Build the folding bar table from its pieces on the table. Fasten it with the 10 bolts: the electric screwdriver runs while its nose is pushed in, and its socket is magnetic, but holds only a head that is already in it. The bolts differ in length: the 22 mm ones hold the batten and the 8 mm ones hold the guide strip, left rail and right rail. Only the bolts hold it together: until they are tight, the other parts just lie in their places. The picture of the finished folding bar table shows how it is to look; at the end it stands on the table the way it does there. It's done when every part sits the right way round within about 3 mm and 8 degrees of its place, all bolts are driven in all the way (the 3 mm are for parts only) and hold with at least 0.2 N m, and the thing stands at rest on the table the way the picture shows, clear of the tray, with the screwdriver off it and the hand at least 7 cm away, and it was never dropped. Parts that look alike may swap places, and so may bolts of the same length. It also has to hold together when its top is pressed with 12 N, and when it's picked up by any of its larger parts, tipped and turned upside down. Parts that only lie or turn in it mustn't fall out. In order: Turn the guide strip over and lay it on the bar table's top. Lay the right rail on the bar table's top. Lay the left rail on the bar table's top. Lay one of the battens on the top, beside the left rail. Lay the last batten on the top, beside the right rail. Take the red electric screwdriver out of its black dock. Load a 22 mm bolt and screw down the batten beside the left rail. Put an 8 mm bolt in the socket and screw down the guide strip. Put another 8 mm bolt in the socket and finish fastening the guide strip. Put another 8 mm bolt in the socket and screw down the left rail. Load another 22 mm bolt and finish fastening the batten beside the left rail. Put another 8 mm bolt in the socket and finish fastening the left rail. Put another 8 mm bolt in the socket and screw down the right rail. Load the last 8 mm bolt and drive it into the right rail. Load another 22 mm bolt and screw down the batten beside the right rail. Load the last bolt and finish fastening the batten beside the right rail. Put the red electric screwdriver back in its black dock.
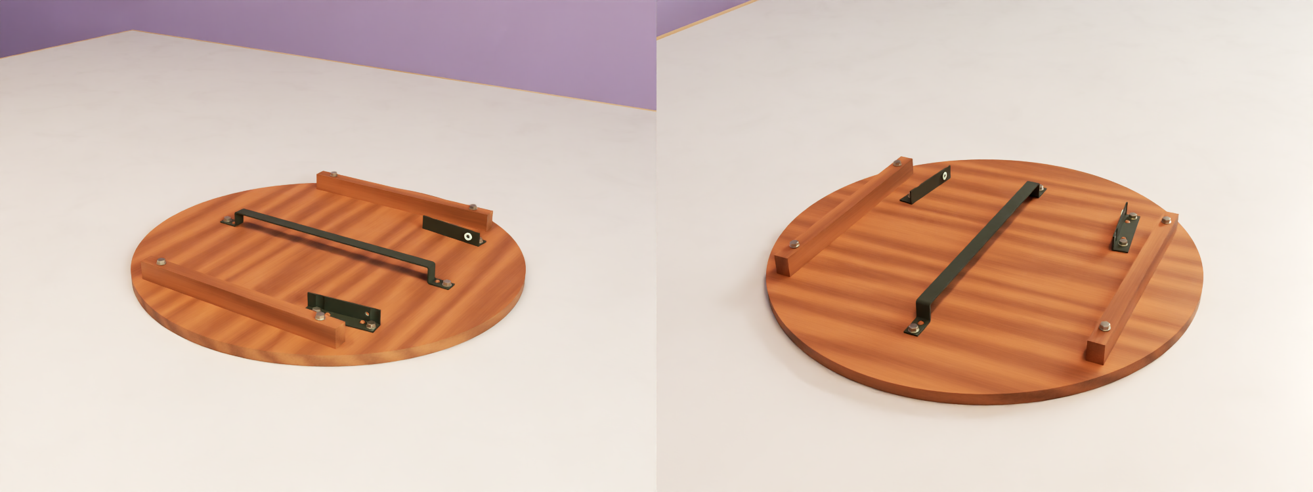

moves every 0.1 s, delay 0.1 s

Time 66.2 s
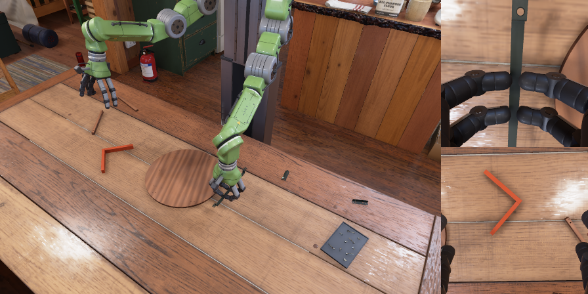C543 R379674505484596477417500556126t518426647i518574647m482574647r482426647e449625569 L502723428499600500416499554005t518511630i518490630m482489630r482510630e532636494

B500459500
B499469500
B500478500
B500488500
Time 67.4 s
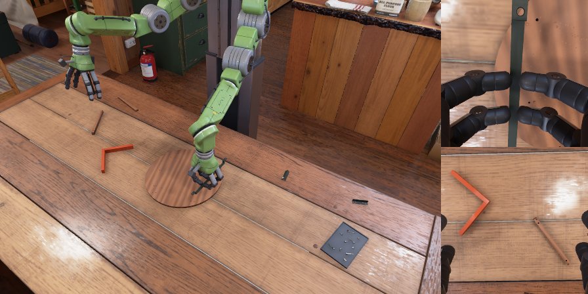C543 R363674517484596477417500556126t518426647i518574647m482574647r482426647e432625580 L486723439498600500416499554005t518511630i518490630m482489630r482510630e516636506

hold
hold
hold
Lr500496497
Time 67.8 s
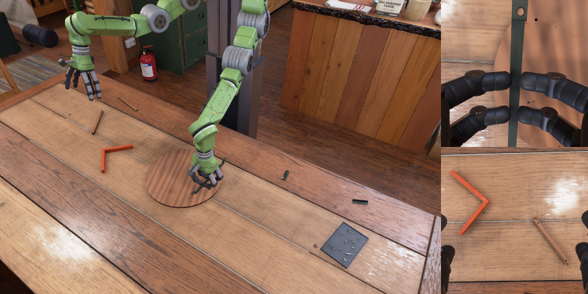C543 R363674517484596477417500556126t518426647i518574647m482574647r482426647e432625580 L486723439498600500416499554005t518511630i518490630m482489630r482510630e516636506

hold
hold
hold
Lr500496498
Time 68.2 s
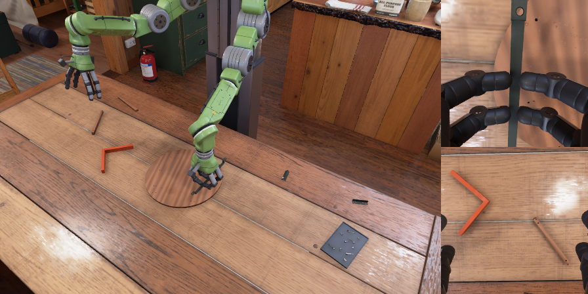C543 R363674517484596477417500556126t518426647i518574647m482574647r482426647e432625580 L485723439498600500416499554005t518511630i518490630m482489630r482510630e516636506

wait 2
Rt500502500i500498500m500498500r500502500
R502500501500500499500t500508500i500492500m500492500r500508500 L499498503500503500500
R503501501500499497500t500512500i500488500m500488500r500512500 L497497507500506500500
R505502501499499494500t500511500i500489500m500489500r500511500 L493496512500512500500
